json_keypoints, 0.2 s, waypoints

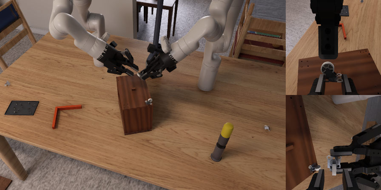R 426 18 324, -26 72 -64, -21 61 77, 27. L 399 75 297, 25 -70 -67, -94 -34 0, 24. Camera 1150 309 967, -67 -22 -71, -32 95 1
{"right": {"points": [457.1, -68.1, 401.3, 430.8, 4.3, 306.3, 421.0, 32.6, 342.0]}, "left": {"points": [369.1, 159.0, 377.8, 378.7, 67.7, 297.5, 419.8, 82.6, 297.3]}}

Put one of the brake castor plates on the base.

{"right": {"points": [454.0, -58.6, 393.3, 428.3, 14.0, 298.3, 418.8, 42.4, 334.0]}, "left": {"points": [369.0, 159.0, 377.9, 383.0, 69.3, 297.6, 415.1, 80.9, 297.4]}}
